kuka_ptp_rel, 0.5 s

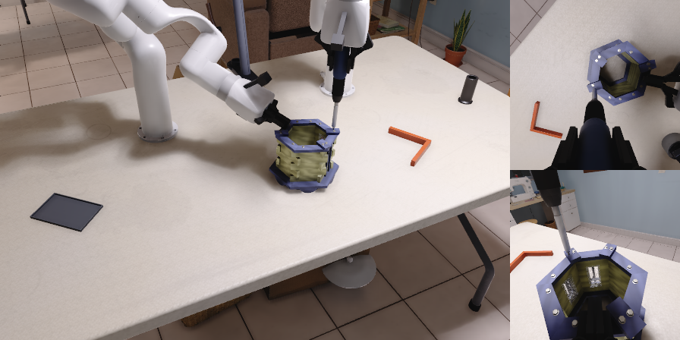R joints 92 -33 -64 166 -171 40 151, 378 -67 916, 73 58 -35, 59 -80 -11, 0. L joints 20 2 16 97 -1 81 -7, 458 46 1096, 0 0 -100, -68 -73 0, 34. Camera 1307 -566 1572, -72 33 -62, 42 91 0

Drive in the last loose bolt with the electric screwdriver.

R: GRIP(0.2)
L: PTP_REL {A1 0.00, A2 -0.02, A3 0.00, A4 0.52, A5 0.00, A6 -0.50, A7 0.01}
L: GRIP(0.3)
